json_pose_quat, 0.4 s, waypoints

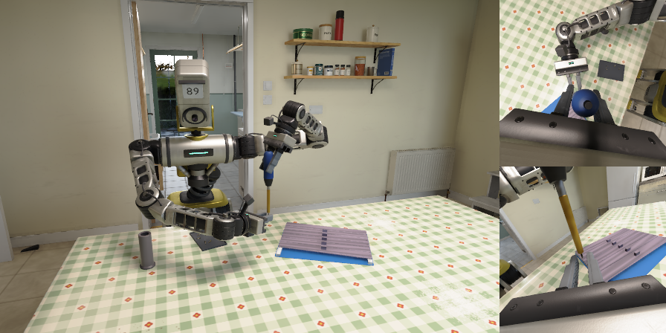R 407 192 126, -56 81 -17, 82 57 -1, 17. L 401 192 298, 11 -49 -87, -98 -21 -1, 34. Base. Camera 1322 -116 554, -93 25 -25, 26 96 0
{"right": {"position": [0.407, 0.192, 0.126], "rotation": [0.572, -0.356, -0.676, -0.298], "gripper": 0.017}, "left": {"position": [0.401, 0.192, 0.298], "rotation": [0.159, 0.749, -0.610, 0.204], "gripper": 0.034}, "base": [0.000, 0.000, 0.000]}

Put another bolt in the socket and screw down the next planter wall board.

{"right": {"position": [0.410, 0.188, 0.127], "rotation": [0.572, -0.356, -0.676, -0.297], "gripper": 0.012}, "left": {"position": [0.401, 0.192, 0.303], "gripper": 0.000}}
